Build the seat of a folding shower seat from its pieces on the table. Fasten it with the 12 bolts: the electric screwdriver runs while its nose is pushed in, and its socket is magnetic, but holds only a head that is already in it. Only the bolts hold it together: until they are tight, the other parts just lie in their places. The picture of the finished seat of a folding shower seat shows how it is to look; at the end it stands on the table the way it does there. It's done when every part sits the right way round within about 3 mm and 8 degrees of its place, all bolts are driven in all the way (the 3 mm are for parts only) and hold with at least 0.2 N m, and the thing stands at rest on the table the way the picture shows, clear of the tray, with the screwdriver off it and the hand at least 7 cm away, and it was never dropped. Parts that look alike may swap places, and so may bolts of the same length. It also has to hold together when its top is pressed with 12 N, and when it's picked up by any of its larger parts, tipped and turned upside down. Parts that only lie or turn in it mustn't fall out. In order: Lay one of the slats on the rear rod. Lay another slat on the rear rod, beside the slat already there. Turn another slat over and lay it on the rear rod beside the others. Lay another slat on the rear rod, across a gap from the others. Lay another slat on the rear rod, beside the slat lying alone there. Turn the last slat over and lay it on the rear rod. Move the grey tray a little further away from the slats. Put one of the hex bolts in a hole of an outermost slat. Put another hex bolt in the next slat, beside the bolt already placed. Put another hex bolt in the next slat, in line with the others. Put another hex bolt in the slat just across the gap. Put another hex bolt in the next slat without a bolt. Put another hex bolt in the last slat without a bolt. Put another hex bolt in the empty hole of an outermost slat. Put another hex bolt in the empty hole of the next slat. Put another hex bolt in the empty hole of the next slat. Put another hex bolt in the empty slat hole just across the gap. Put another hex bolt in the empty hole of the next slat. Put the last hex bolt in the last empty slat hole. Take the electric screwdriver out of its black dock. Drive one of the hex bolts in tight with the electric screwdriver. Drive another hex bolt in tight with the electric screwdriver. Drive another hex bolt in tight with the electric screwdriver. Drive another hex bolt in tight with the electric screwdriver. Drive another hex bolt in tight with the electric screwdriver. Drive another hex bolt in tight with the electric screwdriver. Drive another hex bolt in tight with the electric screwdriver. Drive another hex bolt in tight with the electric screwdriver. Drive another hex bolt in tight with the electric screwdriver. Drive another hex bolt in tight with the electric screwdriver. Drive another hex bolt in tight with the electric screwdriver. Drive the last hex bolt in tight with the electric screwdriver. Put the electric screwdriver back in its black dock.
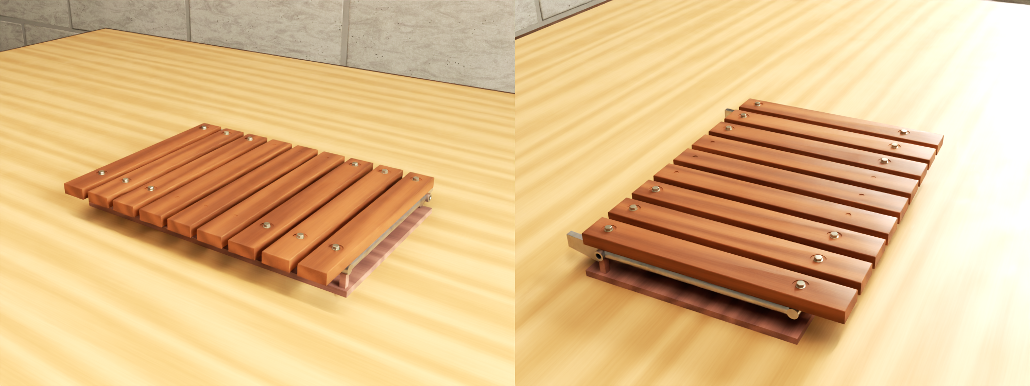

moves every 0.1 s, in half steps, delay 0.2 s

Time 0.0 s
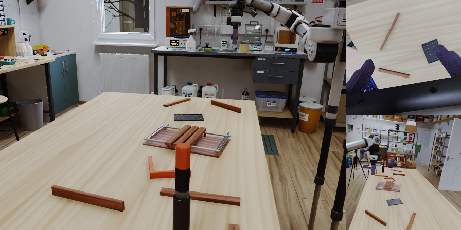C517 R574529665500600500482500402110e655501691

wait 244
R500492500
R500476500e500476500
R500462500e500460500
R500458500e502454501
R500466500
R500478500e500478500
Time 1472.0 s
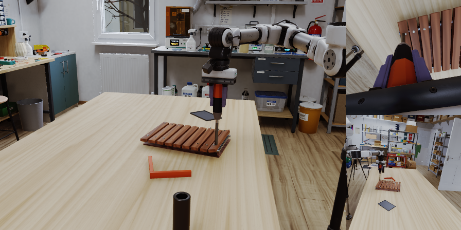C517 R537572522501600501407501537030e607513578

R500498500
hold
hold
hold
hold
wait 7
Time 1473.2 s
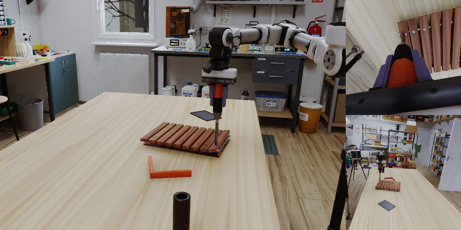C517 R537572522501600500407501537030e607513578

hold
hold
hold
hold
hold
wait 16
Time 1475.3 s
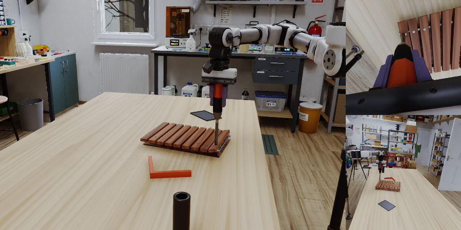C517 R537572522501600500407501537030e607513578

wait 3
R497496500
R496496502
R497496500
R500496497
hold
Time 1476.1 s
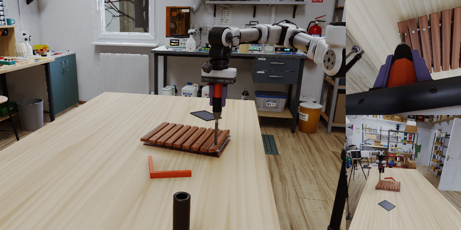C517 R537572522501600500407501537030e607513578

R504498498
hold
R502498501
R500500503
R499500502
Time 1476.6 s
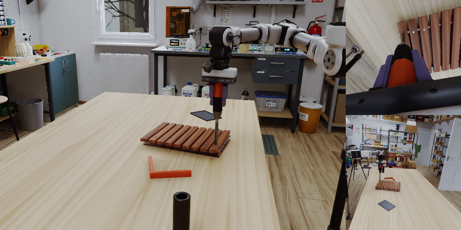C517 R537571521501600500407501537030e607512578

hold
R498500499
hold
hold
hold
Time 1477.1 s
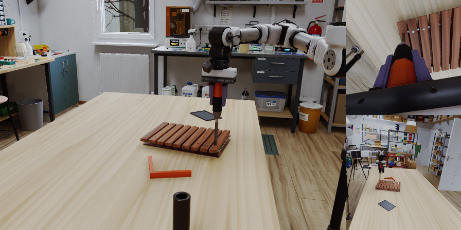C517 R537571522501600501407501537030e607512578

R502500501
hold
hold
hold
hold
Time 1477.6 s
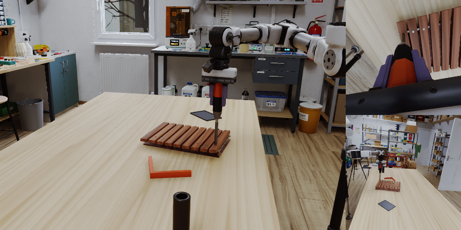C517 R537571522501600501407500537030e607512578

hold
hold
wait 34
R499500502
hold
R500500497
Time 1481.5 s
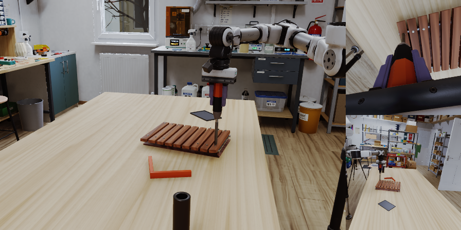C517 R537571522501600501407501537030e607512578

hold
R502500497
hold
R502500501
hold
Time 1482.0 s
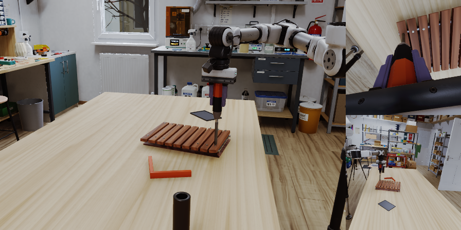C517 R537571521501600501407500537030e607512578

R499502502
hold
R498500499
hold
R501500498
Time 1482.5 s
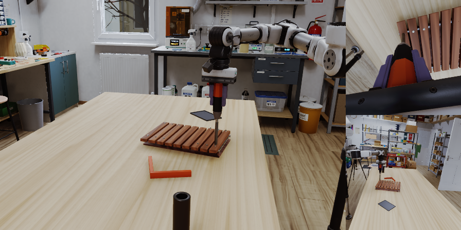C517 R537571522501600500407501537030e607512578

hold
R502502501
hold
hold
hold
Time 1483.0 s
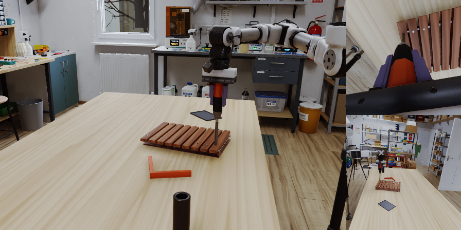C517 R537571522501600501407500537030e608512578

hold
hold
hold
hold
hold
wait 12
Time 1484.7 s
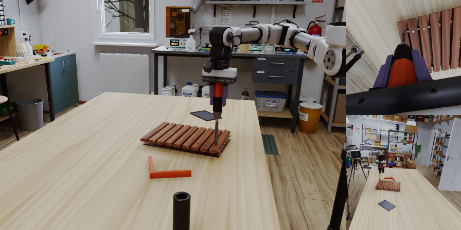C517 R537571522501600500407500537030e608513578

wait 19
R500500500
R500496500
R500492500
R500490500
R501492498
hold
